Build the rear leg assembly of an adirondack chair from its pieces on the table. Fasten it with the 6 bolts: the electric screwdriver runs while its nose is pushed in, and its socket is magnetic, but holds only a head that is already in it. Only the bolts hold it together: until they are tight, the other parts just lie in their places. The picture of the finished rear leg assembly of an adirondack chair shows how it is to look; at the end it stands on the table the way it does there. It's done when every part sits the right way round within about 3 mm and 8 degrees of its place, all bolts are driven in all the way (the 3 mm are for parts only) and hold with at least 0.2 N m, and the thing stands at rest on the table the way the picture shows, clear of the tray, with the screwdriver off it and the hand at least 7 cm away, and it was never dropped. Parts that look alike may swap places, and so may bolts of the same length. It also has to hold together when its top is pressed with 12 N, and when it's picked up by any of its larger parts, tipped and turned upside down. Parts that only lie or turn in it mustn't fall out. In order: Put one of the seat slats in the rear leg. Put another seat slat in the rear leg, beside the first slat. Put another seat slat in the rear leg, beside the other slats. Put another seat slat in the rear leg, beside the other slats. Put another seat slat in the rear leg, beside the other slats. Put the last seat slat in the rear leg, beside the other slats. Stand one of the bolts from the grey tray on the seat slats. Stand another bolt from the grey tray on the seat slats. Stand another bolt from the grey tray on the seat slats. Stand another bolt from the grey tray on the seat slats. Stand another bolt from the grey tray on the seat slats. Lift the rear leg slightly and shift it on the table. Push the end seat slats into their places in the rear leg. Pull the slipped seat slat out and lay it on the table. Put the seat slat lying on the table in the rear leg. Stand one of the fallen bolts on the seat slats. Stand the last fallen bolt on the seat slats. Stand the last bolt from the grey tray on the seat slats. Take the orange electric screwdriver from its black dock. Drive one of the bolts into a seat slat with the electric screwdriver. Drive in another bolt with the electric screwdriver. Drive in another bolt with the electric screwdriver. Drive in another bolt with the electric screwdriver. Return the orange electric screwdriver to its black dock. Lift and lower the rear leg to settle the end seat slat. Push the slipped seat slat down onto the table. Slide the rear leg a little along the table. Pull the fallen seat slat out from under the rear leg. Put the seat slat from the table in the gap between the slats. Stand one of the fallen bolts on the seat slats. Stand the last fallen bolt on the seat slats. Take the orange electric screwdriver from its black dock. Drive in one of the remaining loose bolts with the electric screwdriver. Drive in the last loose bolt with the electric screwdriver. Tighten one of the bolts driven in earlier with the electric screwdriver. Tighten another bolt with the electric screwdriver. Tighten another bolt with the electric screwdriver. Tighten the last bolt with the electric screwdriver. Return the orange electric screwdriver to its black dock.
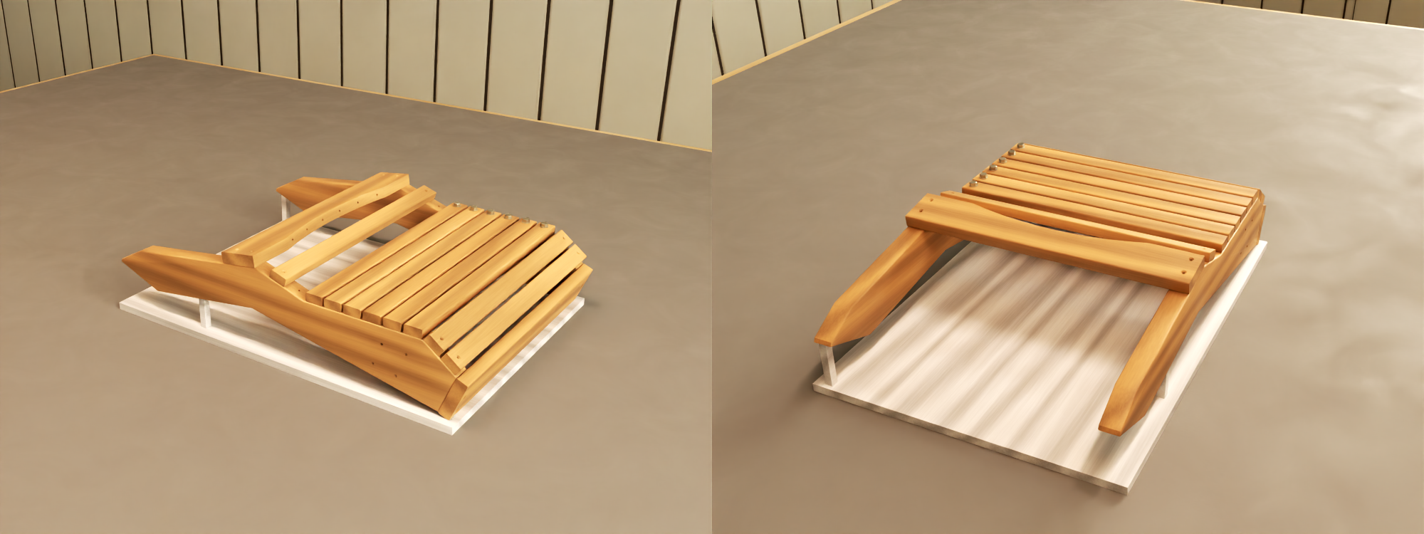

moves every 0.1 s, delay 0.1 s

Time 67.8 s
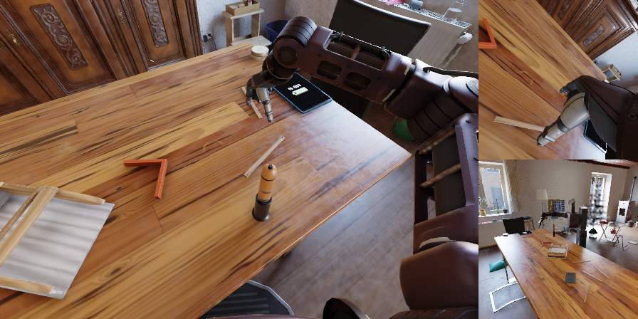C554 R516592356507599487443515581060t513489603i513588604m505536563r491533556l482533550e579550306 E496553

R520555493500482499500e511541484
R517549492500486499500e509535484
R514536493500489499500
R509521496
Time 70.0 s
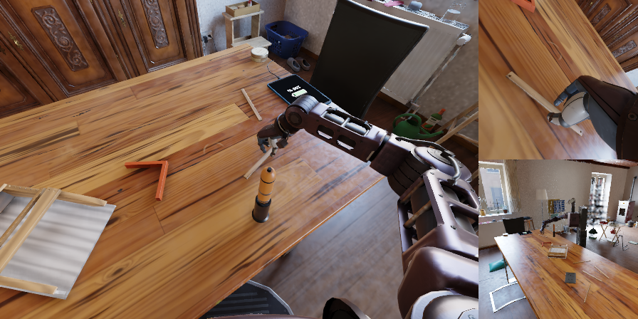C554 R526630354512599490424516563006t513525604i513551605m505536562r491533556l482533550e583578298 E496553

Rt503521491i504481490m500500497l501500498
Rt502515494i502488494m500500497r500500497l501500498
Rt501493503i498512504m500500502r500500502l500500502
Ri498512504m500500502r500500502l500500501
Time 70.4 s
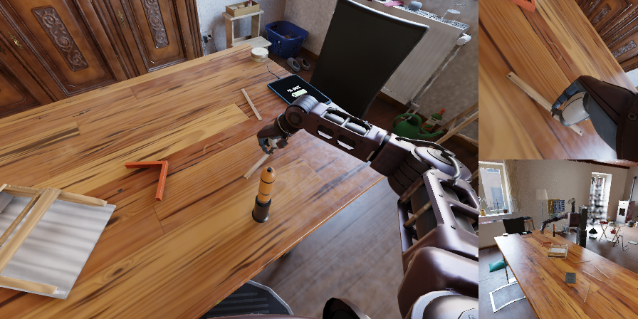C554 R526630354512599490424516563000t512534602i515540601m505536559r491533553l482533548e583578298 E496553

Rt500493502m500500504r500500502
Rm500500502r500501501l500500501
hold
hold
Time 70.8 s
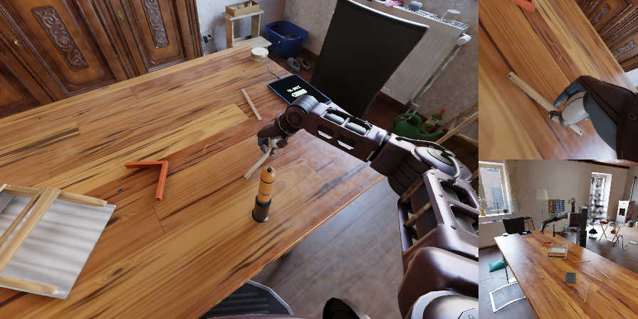C554 R526630354512599490424516563005t513527604i513551605m505536563r492534555l482533549e583578297 E496553

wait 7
R498501500
R496503501
R494506503
R493507504500501500500
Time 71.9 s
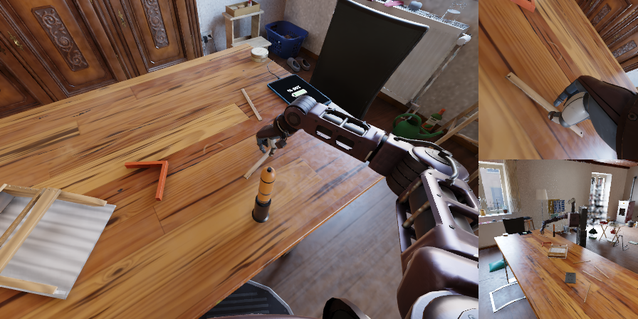C554 R525631354512599490424516563005t512526604i513552605m505536563r492534555l482533550e583579298 E496553

R493508504
R494507503500501500500
R497506501
R499504500
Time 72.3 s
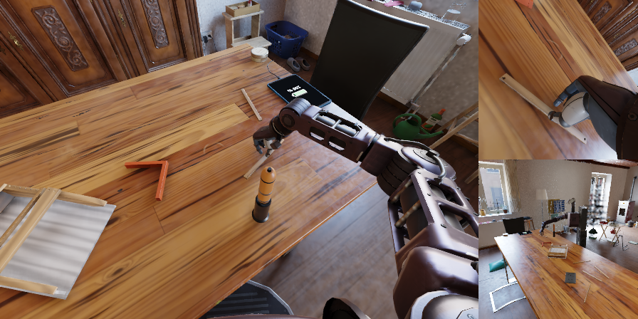C554 R523634356511599489424516563005t512526604i513552605m505536563r492534555l482533550e580580299 E496553

R499503500
hold
hold
hold
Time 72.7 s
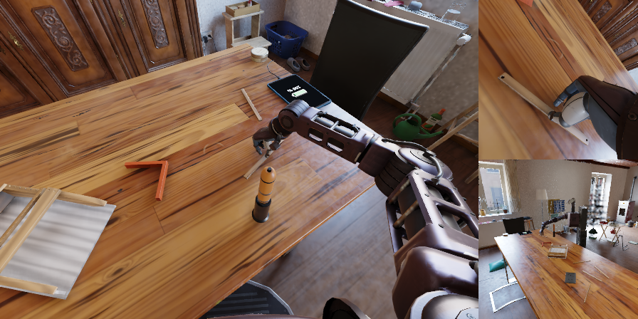C554 R523635356511599489424516563005t512526604i513552605m505536563r492534555l482533550e579581299 E496553

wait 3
R499500499
hold
R499501499
hold
R500501499
hold
hold
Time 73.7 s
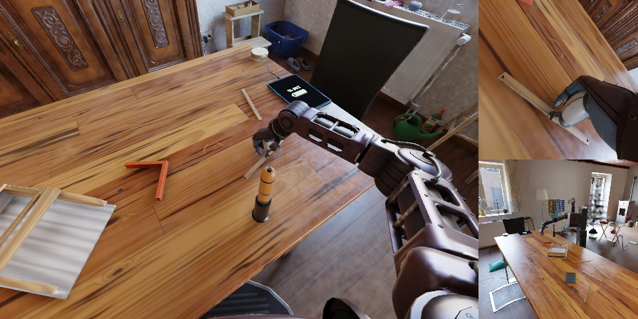C554 R522636356511599489424516563005t512526604i513552605m505536563r492534555l482533550e579581299 E496553

R499501499
hold
R499499499t500500501
hold
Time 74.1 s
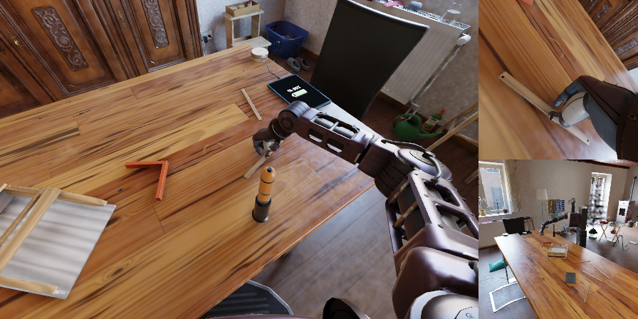C554 R523636356511599489424516564005t512527604i513551605m505536563r492534555l482533550e579581299 E496553

hold
R499500499
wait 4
Rt501499499
R499501499
R500501499
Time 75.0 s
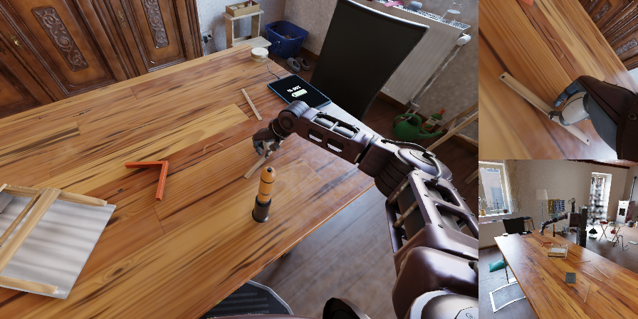C554 R522636356511599489424516563005t512527605i513552605m505536563r492534555l482533550e579581299 E496553

R501501498501500501500
R502501497502500502500
R502500497502500502500
R503500497503500503500t501499501
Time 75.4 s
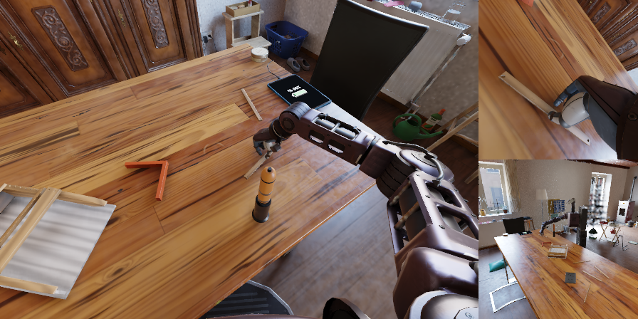C554 R523636356510599490424514564006t513526604i513552605m505536563r492534555l482533550e580582298 E496553

R502500497503500503500
R502500497503500504500t500500501
R502500497504500504500
R502500497504500505500
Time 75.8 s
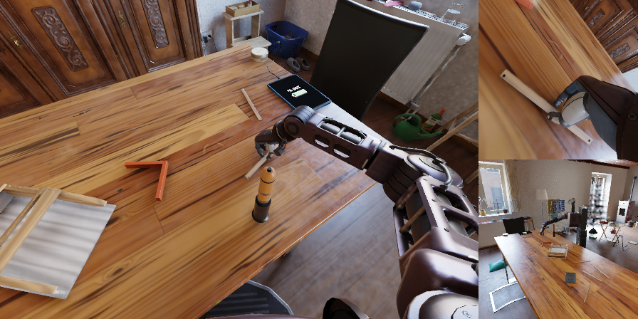C554 R524636355506600494424509564007t513525605i513552605m505536563r492534555l482533550e583582296 E496553

R501501497504500505500
R501500498t500501500
R501500498
R502500497
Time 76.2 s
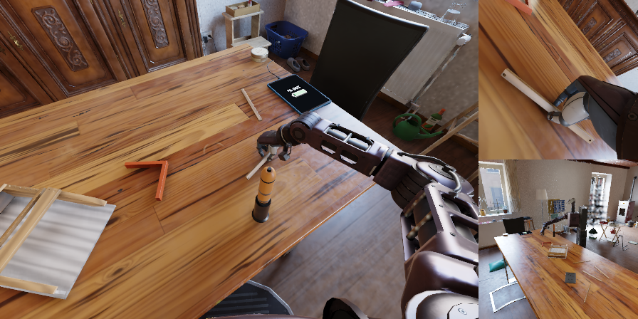C554 R524636354500600499423501564006t513526605i513552605m505536563r492534555l482533550e586583293 E496553

hold
R501500498
hold
R500500499t499505499i500497499
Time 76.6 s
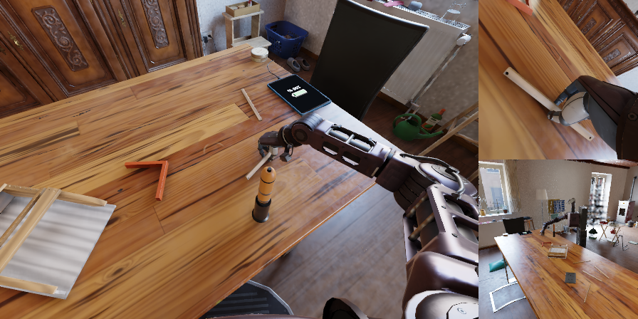C554 R525636354500600499423501564006t513526605i513552605m505536563r492534555l482533550e587583292 E496553

Rt500509497i501492498m500500498r500500498l500500499
R500500499t500511497i501491497m500500497l501500498
R500499499t501509497i501492497r500500497
Rm500500497l501500498
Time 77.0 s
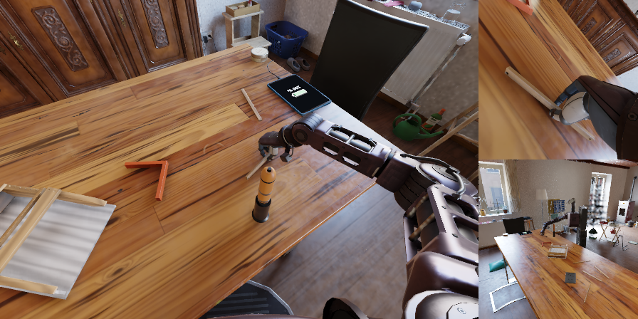C554 R525637353500600499423501564000t513532604i514548604m505536561r492534554l482533549e587583292 E496553

Rm500500497r500500498l500500498
Rr500500498l500500498
R499499500m500500497r500500498l500500498
Rr500500498
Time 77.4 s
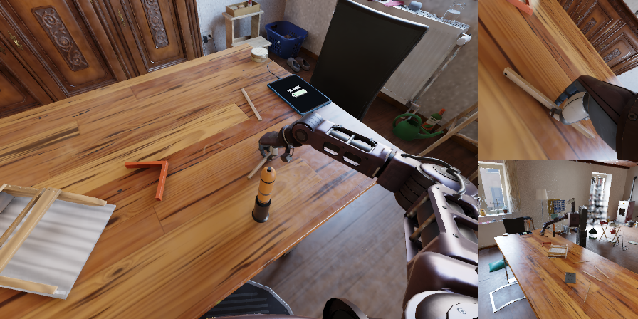C554 R526636353500600499423501564000t513532603i514548604m505537558r492534552l482533547e587583292 E496553

Rm500500497r500500498l500501498
Rr500500498
Rt501505498i501495498l500500499
Rt500502500i500498500m500500501r500500501l500499500
Rt500499500i500501500l500499501
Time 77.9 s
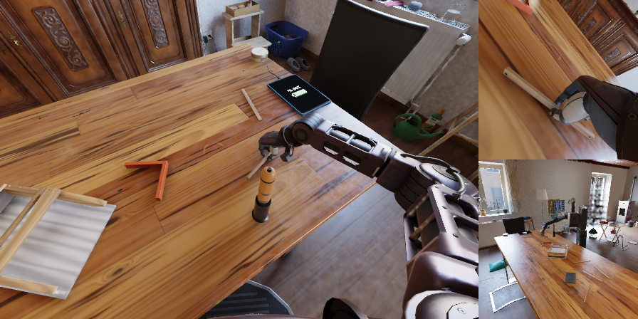C554 R526636354500600499423501564000t513532603i514548604m505537554r492534549l482534544e587583292 E496553

Rt500497500i500503500
Rt500496500i500504500
hold
Rt500496500m500500502r500500502l501500501
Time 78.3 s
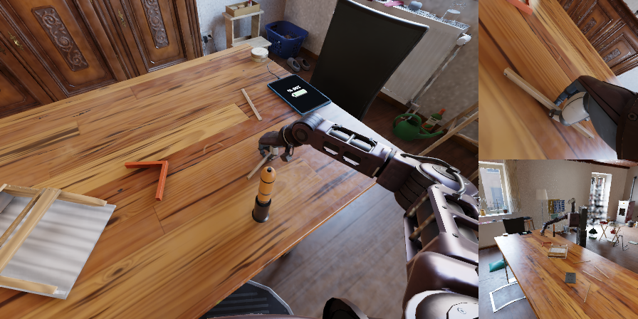C554 R526636354500600499423501564002t513530604i514550604m505537556r492534550l482533545e587583292 E496553

Rt500496501i499502501m500501503r500500503l501500503
Rt500496501i499503501m500501503r500500503
Rm500501503r500501503l500500503
Rm500500502r500500502
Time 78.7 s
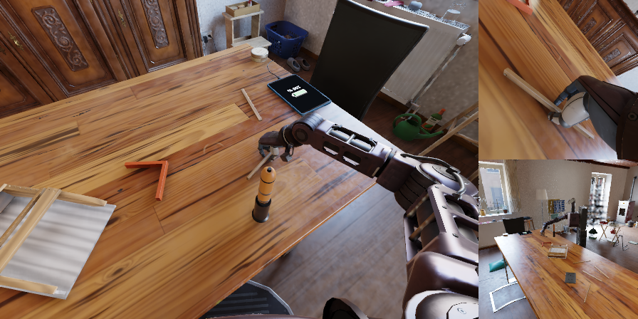C554 R526636354500600499423501564008t512525604i513554605m505537558r492534553l483533547e587583292 E496553

Rm500500502r500500502
Rl500500501
Rm500500501
R500499499t500492500i500509500m500500501
R501498498
R502497496
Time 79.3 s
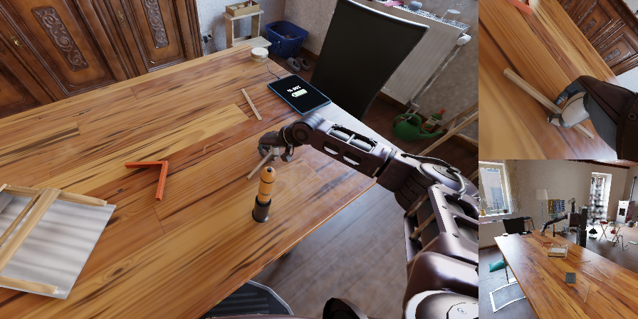C554 R526636353500600499423501564015t512520605i513559606m506537561r492534555l482533550e587583292 E496553

R504496495m500499501
R504496495t500498500
R505496495
R504498495
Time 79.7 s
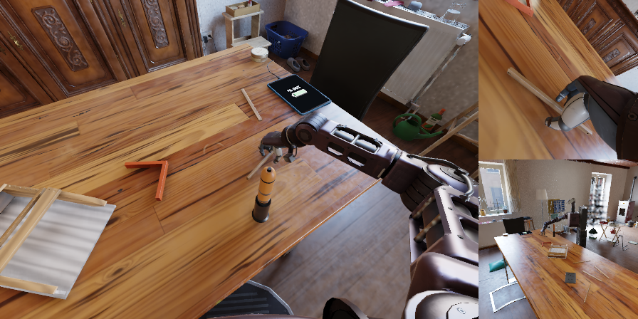C554 R527635352500600499423501564022t512515605i513564605m506537562r492534555l482533550e589582291 E496553

R504499495
R503499495
R503498496
R501497497
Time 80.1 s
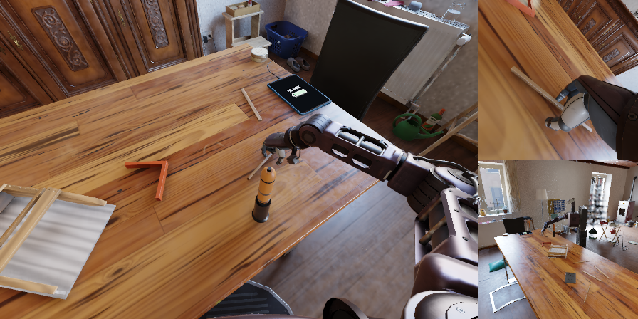C554 R529635350500600499423501564023t512515605i513564605m506536562r492534555l482533550e591582289 E496553

R498494499
R495490502
R493485504
R492483505
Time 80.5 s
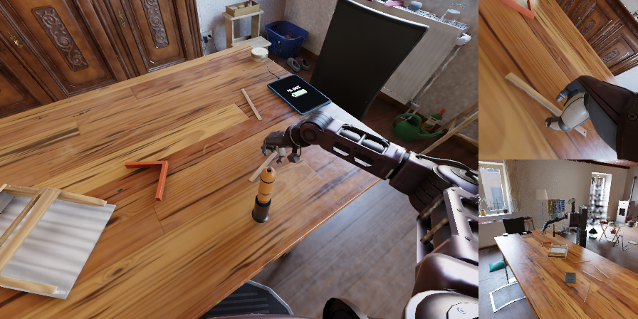C554 R528632350500600499423501564023t512515605i513564605m506536562r492534555l482533550e591581290 E496553

R494486504
R496491503
R498496501
hold
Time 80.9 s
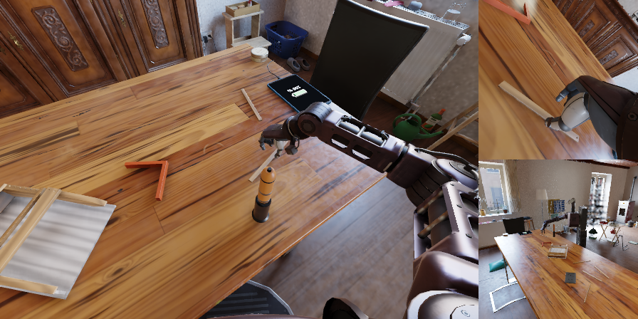C554 R527627352500600499423501564023t512515605i513564605m506536562r492534555l482533550e590580292 E496553

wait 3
Rt501499500i500502500
Rt500492501i499509501
Rt500483500i500518500
Rt500478499i500521499
Rt501481498i501516498
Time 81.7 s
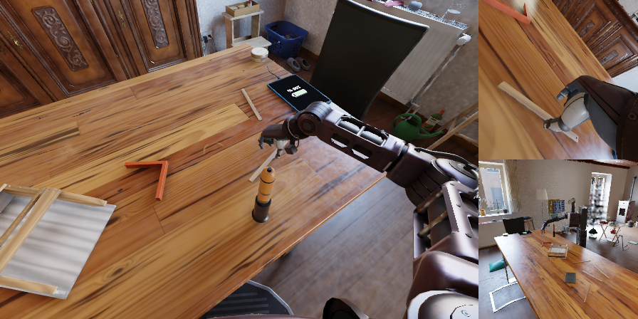C554 R527627352500600499423501564034t512508606i512573606m506536562r492534555l482533550e590579292 E496553

Rt500489498
Ri500503499
hold
Rt500501500i500499500
R499500499500500501500t500508501i500491499
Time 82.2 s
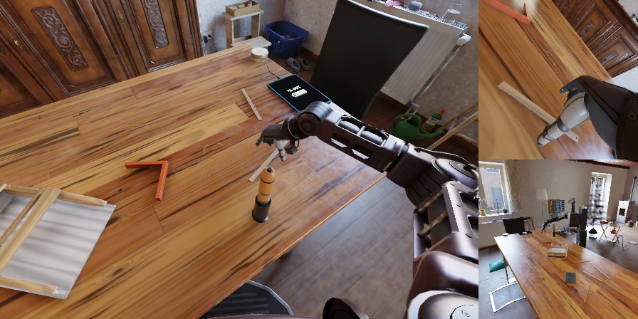C554 R527627352500600499423501564060t512490603i513588604m506536562r492534555l482533550e590579292 E496553

R499502499499500503500t500512496i500488493
R500506500497500506500t500515490i500489490
R502510501494500510500t500513487i500490487
R502511501493501512500t500510490i500490492
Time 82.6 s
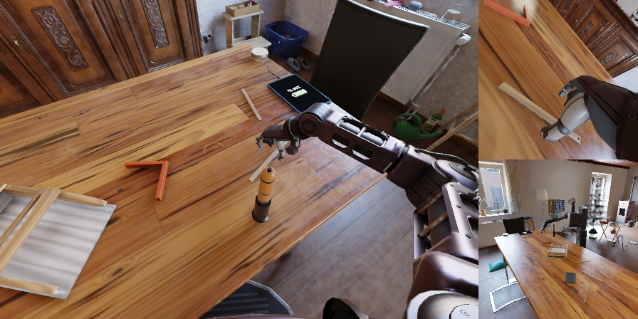C554 R527628352496600497423499564041t513502601i513574599m506536562r492534555l482533550e590580291 E496553

R503512501493501513500t501511495i501489496
R502510500495501511500t501510498i501490499
R501507499496500507500t501506499i501495500
Ri500495500
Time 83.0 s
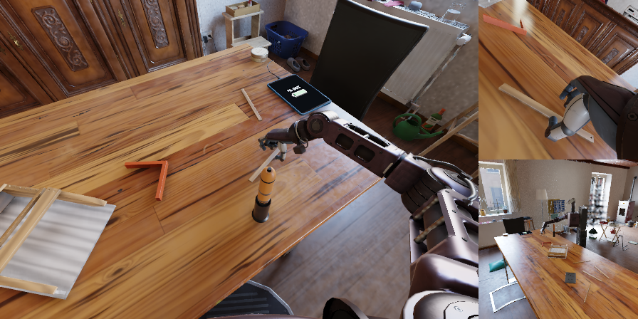C554 R527633352480597488424493565021t514515591i514562592m506536562r492534555l482533550e589584290 E496553

Ri500497500
hold
Rt500503500i500499500
Rt500501500i500499500
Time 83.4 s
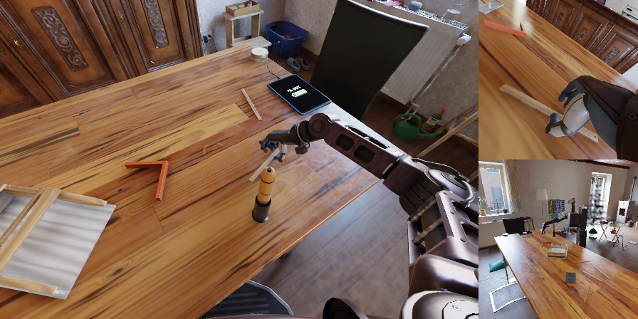C554 R527634352478597486425492565016t514518591i514557592m506536562r492534555l482533550e589585290 E496553

Rt500505499i501495498m500500499r500500499l500500499
Rt501509497i502490496m500500497r500500497l500500498
Rt501512496i502489495
Rt500499501i499504502m500500501r500500501l500500501
Rr500500502
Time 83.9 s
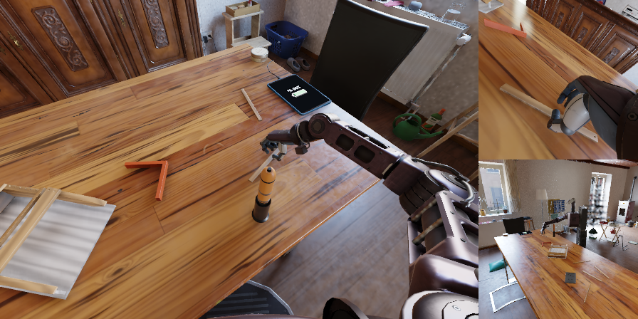C554 R527634352478597486425492565003t515527588i516548588m506536560r492534553l482533548e589585290 E496553

hold
Rr500500501
hold
hold
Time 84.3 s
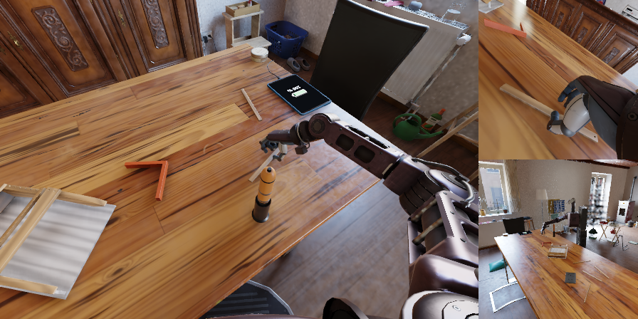C554 R527634352478597486425492565012t514522591i514556592m506536562r492534555l482533550e589585290 E496553

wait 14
R500501500
R500503500
R500506500
R500509500
R501510500
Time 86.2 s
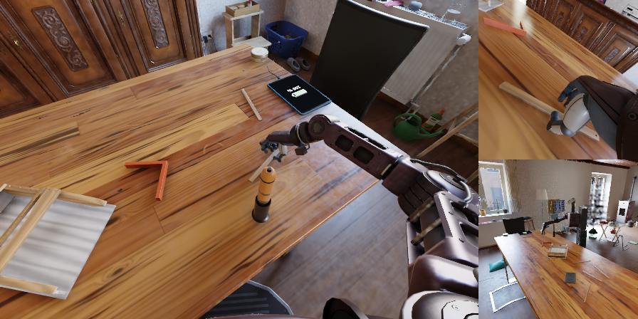C554 R528635352478597486425492565012t514522591i514556592m506536562r492534555l482533550e588585290 E496553

R501509500
R500507500500499500500
R499505500
hold
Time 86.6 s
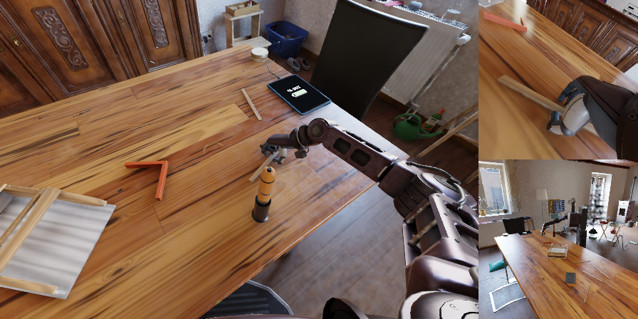C554 R528639353478597486424492565012t514522591i514556592m506536562r492534555l482533550e587587289 E496553

hold
R500500499
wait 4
R499500499
R499501499
hold
R499501500
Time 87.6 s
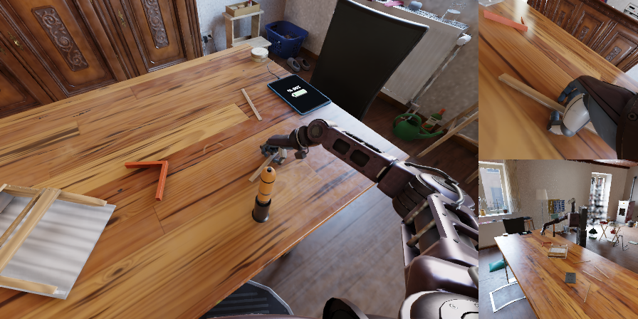C554 R528640353478597486424492565012t514522591i514556592m506536562r492534555l482533550e587587289 E496553

R499501500
hold
R499501499t500501500i500498500
Rt500505500i501495500
Ri501495500
Ri501495500
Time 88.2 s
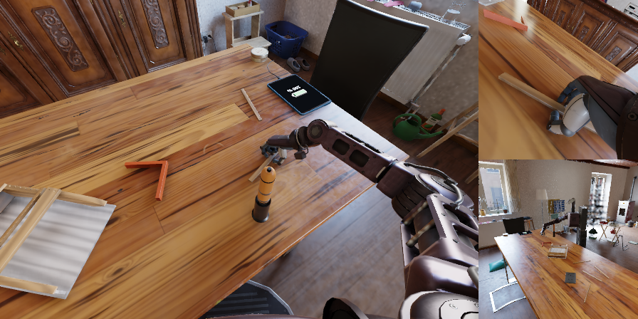C554 R528640353478597486424492565009t515523590i515553592m506536562r492534555l482533550e587588290 E496553

Ri500495500
Rt500502500i500495500
Rt500498500i500499499
Rt500501499i501497498r500500499
Rt500504498i501495496m500500497r500500497l500500498
Rt500506498i501494497l501500498
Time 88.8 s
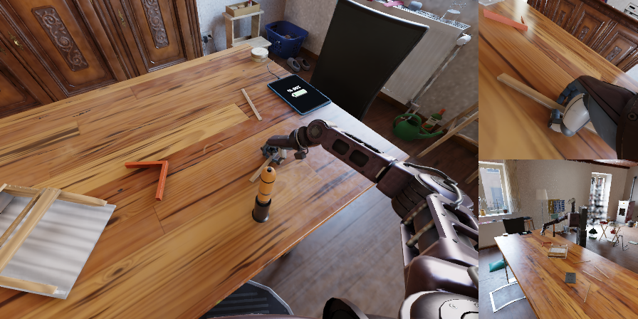C554 R528640353478597486424492565005t515525590i515549592m506536562r492534555l482533550e587588289 E496553

hold
R499501500t501507498i501493498m500500497r500500498l501500498
Ri501493497r500500498
Rm500500497r500500498l500500498
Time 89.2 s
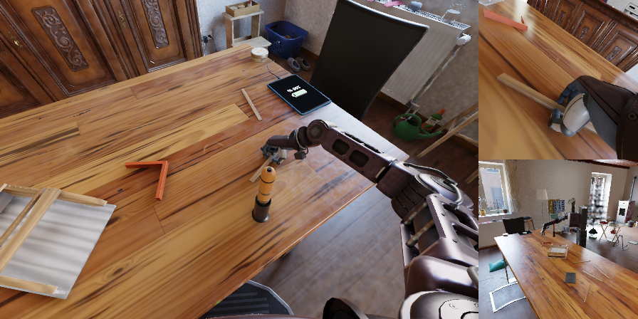C554 R528640353478597486424492565004t515526590i515548592m506537558r492534552l483533547e587588290 E496553

R499501499m500500497r500500498l500500498
Rr500500498
Rm500500498r500500498l500500498
R499500499m500501498r500501498
Rl500501499
Rl500501499
